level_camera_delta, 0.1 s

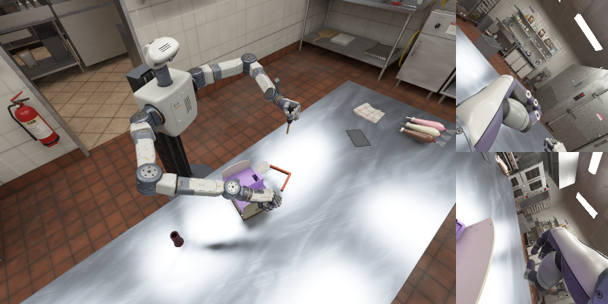R 146 892 445, 51 76 -41, 86 -42 29, 3, tips 18 34 106, 18 60 108, 7 43 74, -10 40 66, -21 39 59. L 260 694 817, -21 -3 -98, -98 4 21, 0, tips 18 -32 122, 22 -41 122, 5 -34 118, -10 -39 74, -22 -38 72. Base. Camera 1075, -5 75 66, 100 7 0

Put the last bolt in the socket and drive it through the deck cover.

R500500501500500500500t500500500i500500500m500500500r500500500l500500500 L501500501501500500500t503482493i494514491m500501499r500499492l500498488 B510529499
